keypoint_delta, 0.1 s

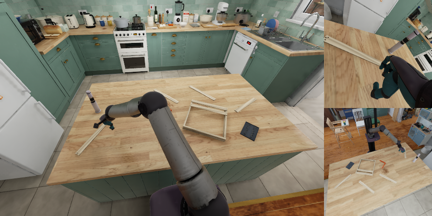R -369 712 524, 1 100 0, -82 1 57, 27, tips 16 18 106, 16 76 107, 6 43 74, -10 40 66, -22 39 60. Base. Camera 790, 0 71 71, 100 0 0

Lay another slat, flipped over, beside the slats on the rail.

R442501483505500504491499500t500500500i500500500m499500500r499500500l501500500 B500500500
